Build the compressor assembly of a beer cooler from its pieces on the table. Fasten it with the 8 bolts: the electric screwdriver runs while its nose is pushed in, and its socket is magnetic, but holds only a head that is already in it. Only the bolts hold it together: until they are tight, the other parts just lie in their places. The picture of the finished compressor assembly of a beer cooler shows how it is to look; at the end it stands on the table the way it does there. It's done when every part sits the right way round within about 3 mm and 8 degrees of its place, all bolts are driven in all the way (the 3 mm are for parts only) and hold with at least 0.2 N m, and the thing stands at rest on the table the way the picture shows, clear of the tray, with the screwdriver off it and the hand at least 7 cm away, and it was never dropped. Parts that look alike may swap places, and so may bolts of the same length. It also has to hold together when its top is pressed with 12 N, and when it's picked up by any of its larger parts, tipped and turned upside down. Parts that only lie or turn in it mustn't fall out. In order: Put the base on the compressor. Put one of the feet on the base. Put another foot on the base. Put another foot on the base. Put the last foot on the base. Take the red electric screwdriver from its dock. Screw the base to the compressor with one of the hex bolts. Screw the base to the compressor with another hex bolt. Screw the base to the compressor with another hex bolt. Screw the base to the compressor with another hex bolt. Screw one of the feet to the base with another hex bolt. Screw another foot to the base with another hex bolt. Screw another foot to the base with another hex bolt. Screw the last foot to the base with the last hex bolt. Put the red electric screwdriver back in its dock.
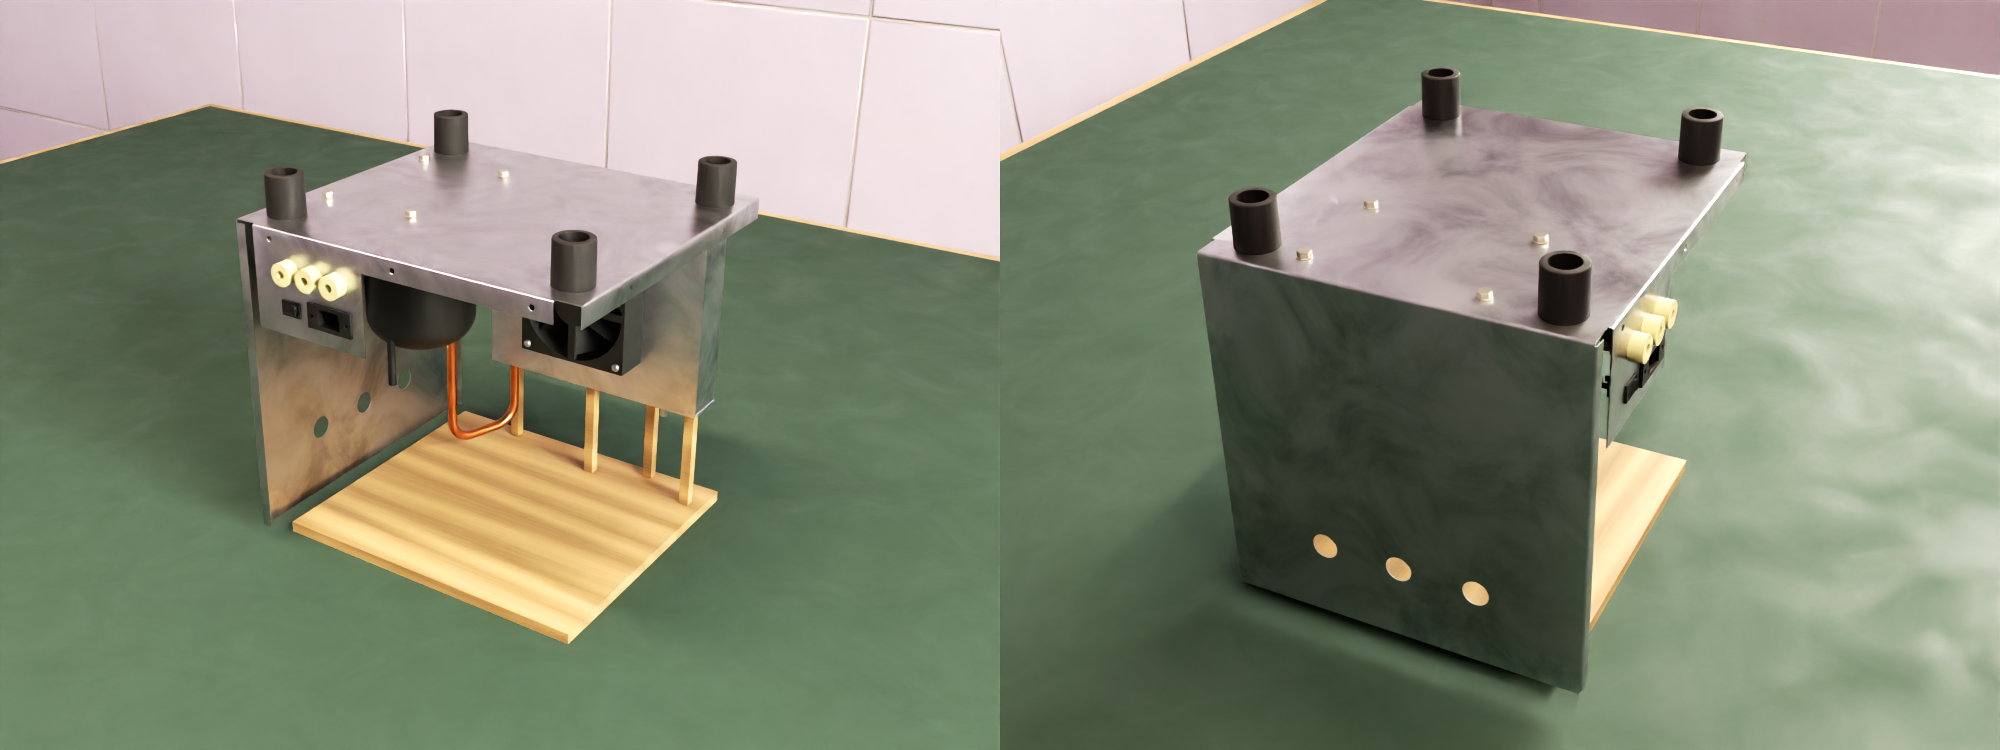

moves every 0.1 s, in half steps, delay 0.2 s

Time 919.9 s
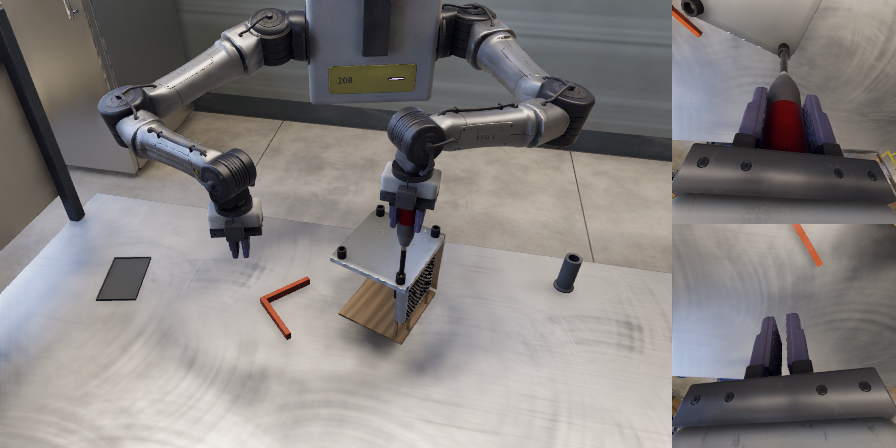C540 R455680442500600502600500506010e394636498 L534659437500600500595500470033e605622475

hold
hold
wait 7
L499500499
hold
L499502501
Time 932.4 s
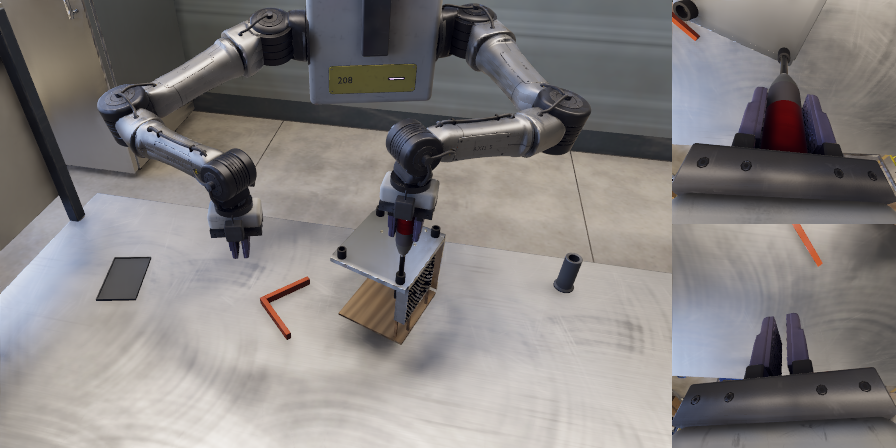C540 R455680442500600501600500506010e394635497 L534664437500600501595500470033e605626475

hold
hold
hold
L500512500
hold
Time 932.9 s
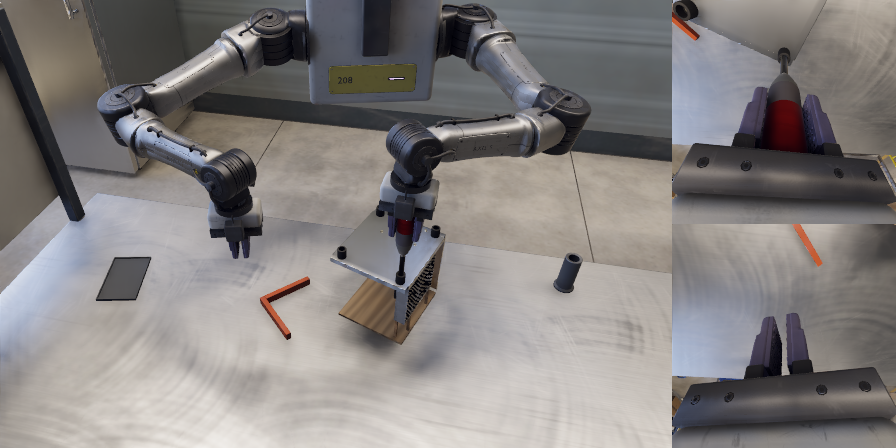C540 R455679442500600501600500506010e394635497 L534664437500600501595500470034e605626475

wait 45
L499510501
L499500501
L501486501
L506464500
L520448505
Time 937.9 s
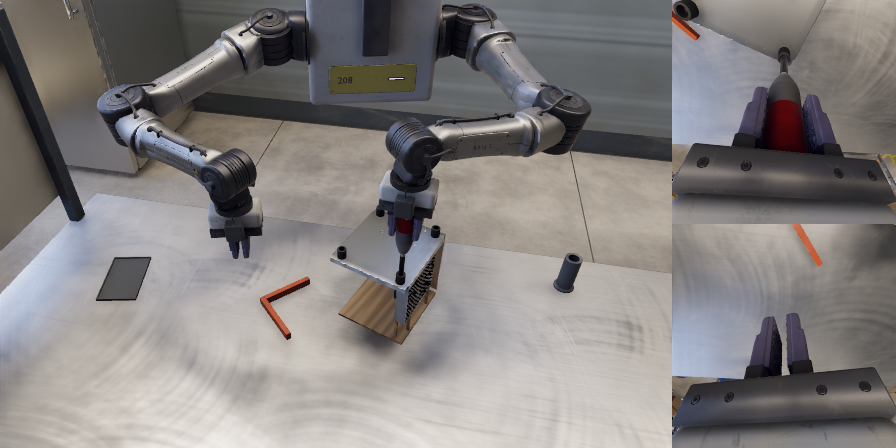C540 R455680442500600501600500506010e394635497 L533663437500600500595500470034e605626475

L553460519500498500500
L586488533501496499500
L604508541501494499500e598504541
L605514540501494499500
L601516539501496499500
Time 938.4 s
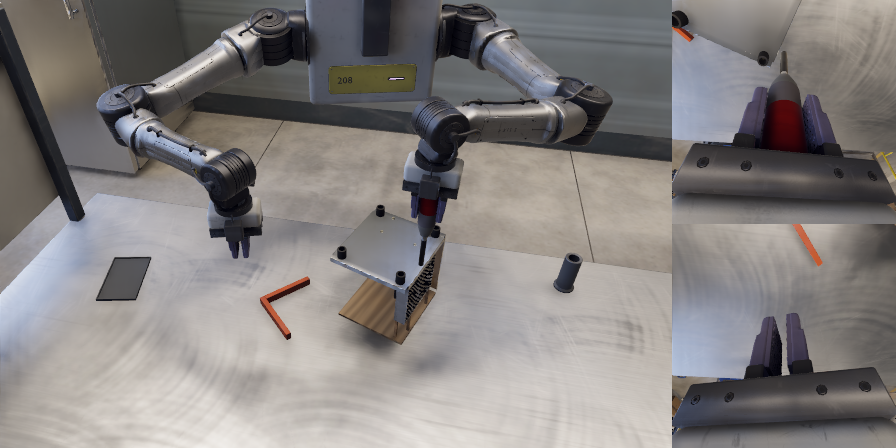C540 R455679442500600501600500506010e394635497 L546656442500600500596500472034e615623478

L601516539501496499500
L601518539501496499500
L602520537501496499500
L599520537501496499500
L599520537500496500500
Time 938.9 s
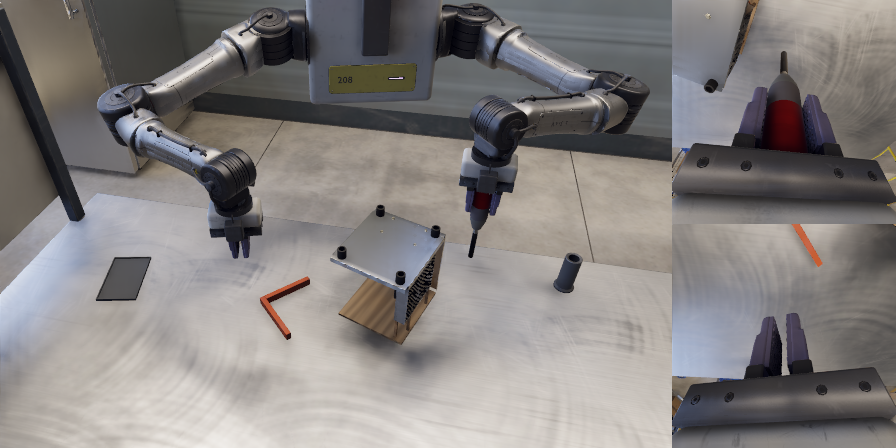C540 R455680442500600502600500506010e394634497 L573661452500600500597500476034e639626492

L599520537500496500500e568498582
L599524537500496500500
L598526536500496500500
L598528539500496500500
L598526539500496500500
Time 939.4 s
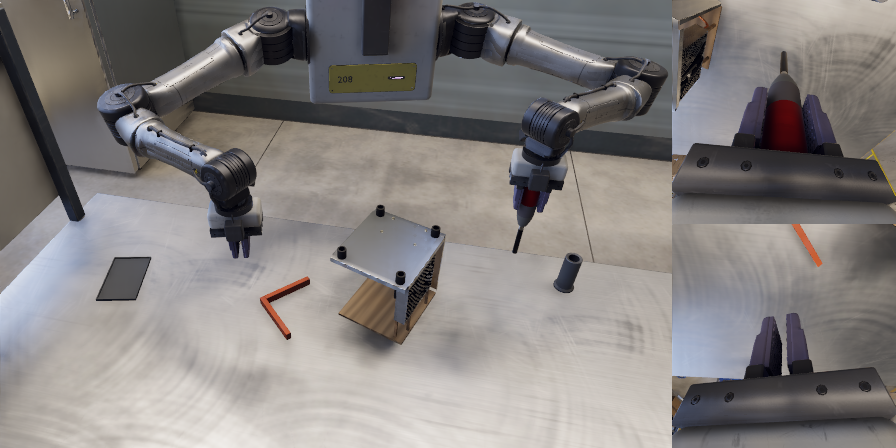C540 R455679442500600501600500506010e394634498 L600667461500600500598500479034e658627513

L599526537500496500500
L599528537500496500500
L596530537500496500500
L595532536
L586534533500498500500
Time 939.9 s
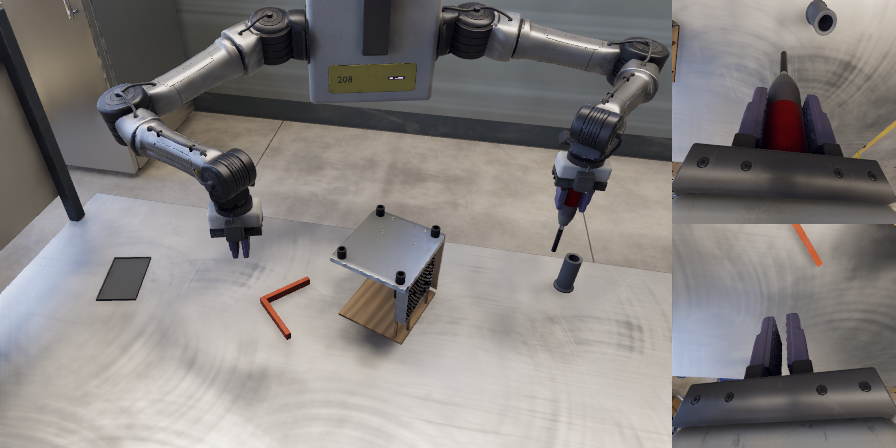C540 R455679442500600501600500506010e394634497 L626675471500600500599500483034e670625536

L558536523500498500500
L526534513
L507522504
hold
L501498499
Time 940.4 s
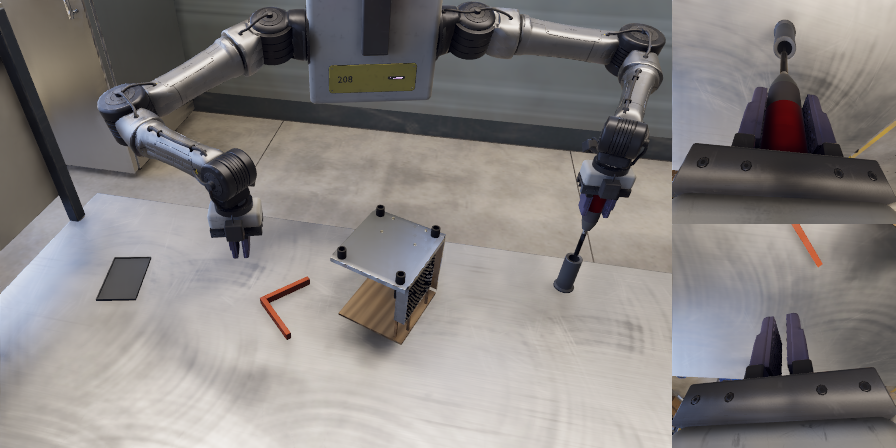C540 R455680442500600502600500506010e394634497 L641684477499600500599501484034e673623550

hold
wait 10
L500498500
hold
hold
hold
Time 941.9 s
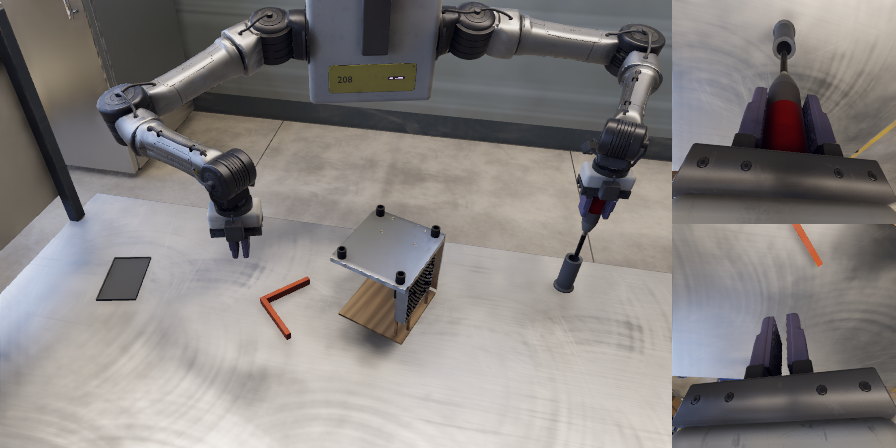C540 R455680442500600502600500506010e394634497 L641684477499600500599501484034e673623550

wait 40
L500506500
L499528504
L497550506
L497564503
L500564500
L501554499
L500542500
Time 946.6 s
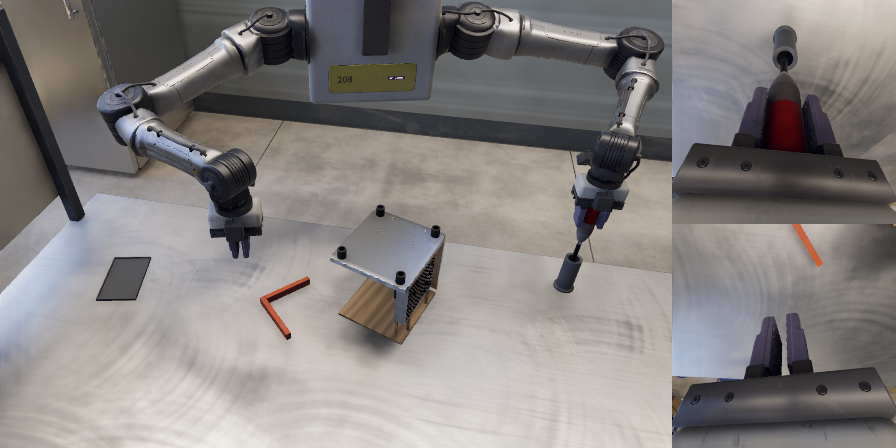C540 R455680442500600502600500506010e394634497 L641694477499600500599501484034e673626549

L501536501
L500530503
L500522503
L500514500
L501512499e500498492
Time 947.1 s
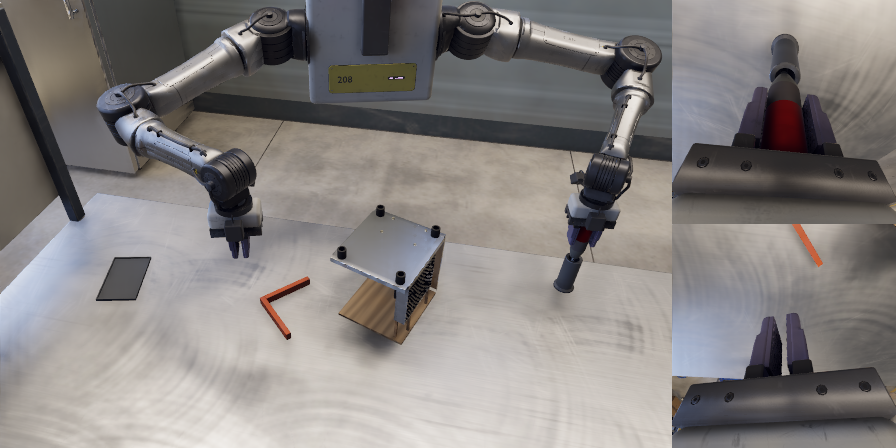C540 R455680442500600502600500506010e394634497 L641706478499600500599501484034e672630547

L500508500
L499502499
hold
hold
hold
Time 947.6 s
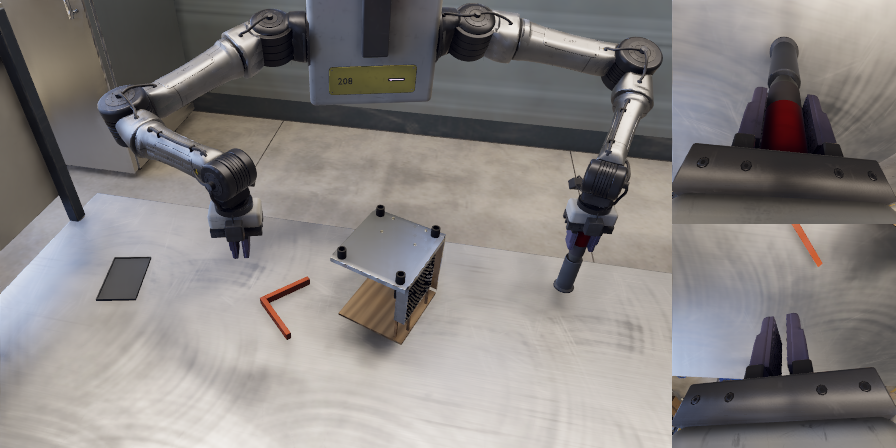C540 R455679442500600501600500506010e394635497 L641709478500600500599500485034e672630546

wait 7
L497502500500500500524
hold
L497500500
L497500500500500503500
hold
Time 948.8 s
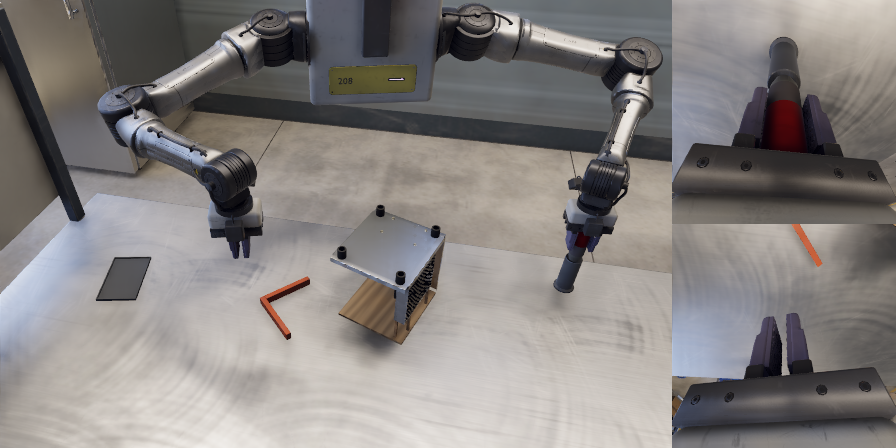C540 R455680442500600502600500506010e394635497 L641709478500600500599500484034e672630546

hold
hold
hold
L500492500
L501472501
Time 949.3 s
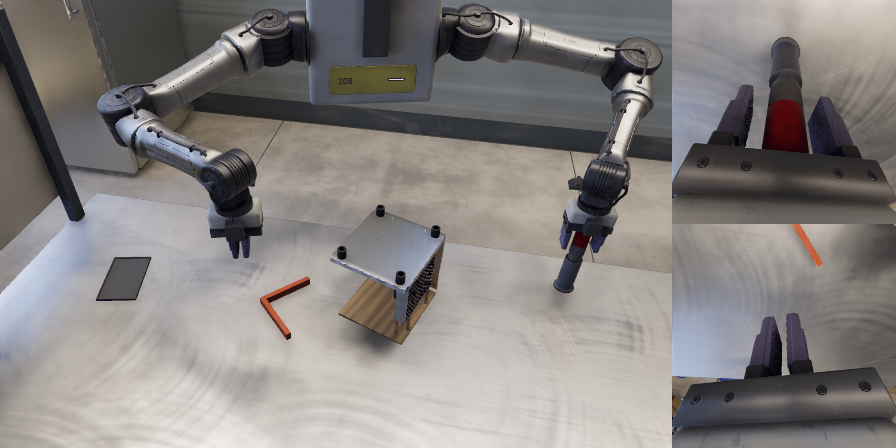C540 R455680442500600502600500506010e394635497 L641709478499600500599501484058e672630546

L501450501
L501436501
L501430501
L501428501
L500434500
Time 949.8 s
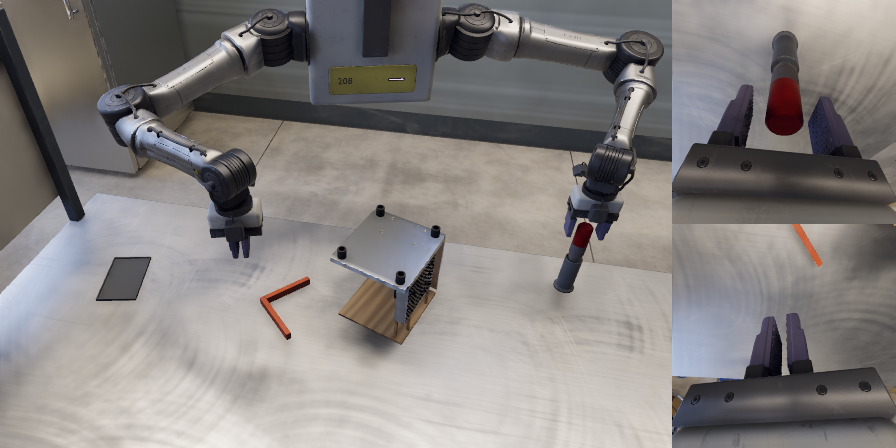C540 R455680442500600502600500506010e394635497 L641698478499600500599501484058e673627548

L500446500
L500464500
L500482500
hold
hold
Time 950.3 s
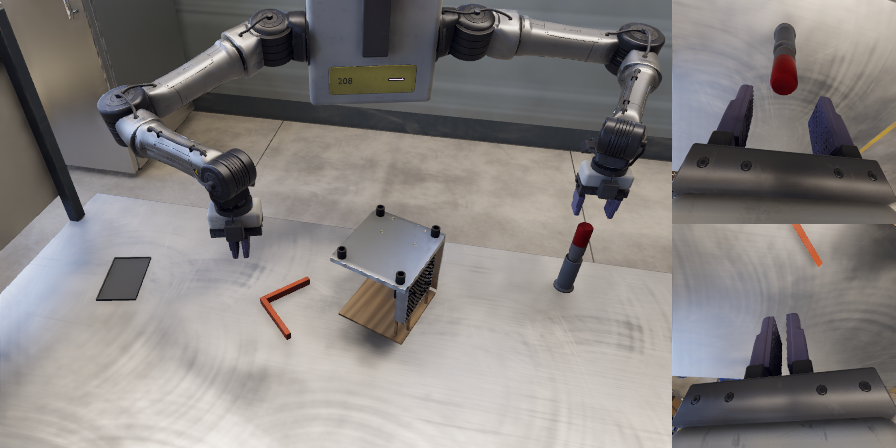C540 R455680442500600502600500506010e394635497 L641684478499600500599501484058e673623552

hold
hold
hold
hold
hold
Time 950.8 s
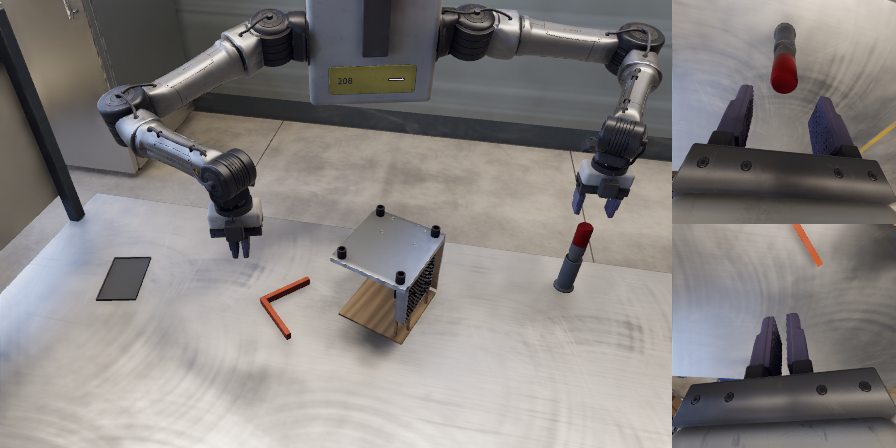C540 R455680442500600502600500506010e394635497 L641684478499600500599501484058e673623552

hold
hold
hold
hold
hold
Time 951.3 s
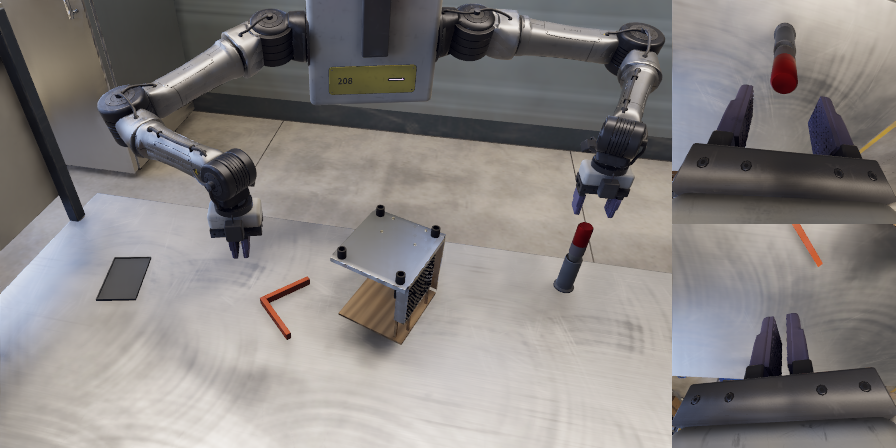C540 R455680442500600501600500506010e394635497 L641684478499600500599501484058e673623552

done
